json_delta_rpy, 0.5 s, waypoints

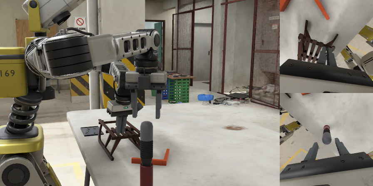R 312 -345 249, 0 0 -100, 87 -50 0, 56. L 318 -34 115, -5 23 -97, -98 -19 0, 6. Base. Camera 22 -1134 447, 32 93 -16, 95 -32 0

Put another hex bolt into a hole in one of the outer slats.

{"left": {"position": {"x": -0.2, "y": 0.0, "z": -2.6}, "rotation": {"roll": -0.1, "pitch": -0.5, "yaw": 0.0}, "grip": 0.03}}
